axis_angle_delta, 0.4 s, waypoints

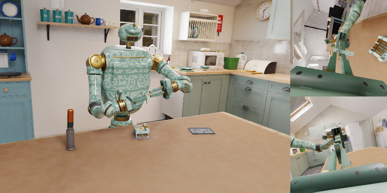R 512 -92 240, 16 95 28, 99 -16 -1, 14. L 522 -51 261, -15 -95 -27, 4 27 -96, 14. Base. Camera 1618 -724 549, -84 49 -23, 49 87 4

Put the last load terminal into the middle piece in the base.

right position: 0.0 0.0 0.0; gripper: 0.0
left position: 0.1 0.8 0.3; rotation: -0.10 -0.13 0.99 0.1
